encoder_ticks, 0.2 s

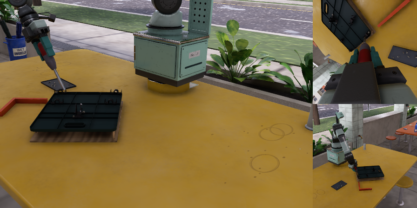R joints 41 52 14 84 12 66 -46, 454 -219 182, -10 49 -87, 13 -86 -50, 35. Camera 1030 854 479, -69 -61 -39, -67 74 2
2510,2640,2204,3006,2186,2795,1522,35

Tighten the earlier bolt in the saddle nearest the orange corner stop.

2509,2636,2203,3008,2187,2795,1526,25
